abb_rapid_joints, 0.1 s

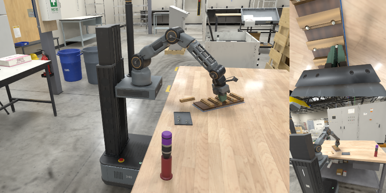R joints 18 48 84 24 40 107, 614 -132 47, 26 19 -94, 59 -80 0, 6. Torso joints 432. Base. Camera 471 -1516 616, -23 89 -38, 97 24 -3
MoveAbsJ [18.4,47.6,83.8,24.4,39.8,107.4], vmax, fine, tool0;
g_MoveTo 6.0;
Set_torso [431.6];
Set_base [0.0,0.0,0.0];

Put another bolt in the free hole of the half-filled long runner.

MoveAbsJ [18.4,48.0,83.8,24.6,39.5,107.2], vmax, fine, tool0;
g_MoveTo 0.0;
